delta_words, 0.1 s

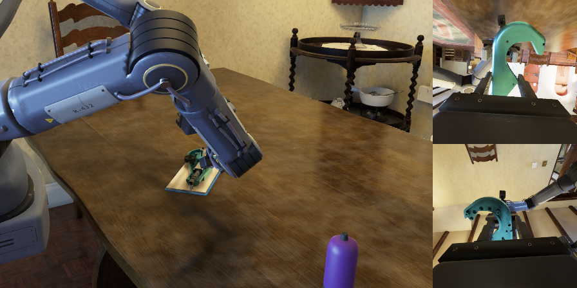R -67 285 1029, -50 -34 79, -84 0 -54, 46. L -52 237 1032, 51 34 -79, 84 -1 54, 56. Base. Camera 511, 0 37 93, 100 -1 0

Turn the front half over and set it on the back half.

R right 1 down 1 near 2 tipaway 0 L left 1 up 1 away 1 tipaway 0 close 10
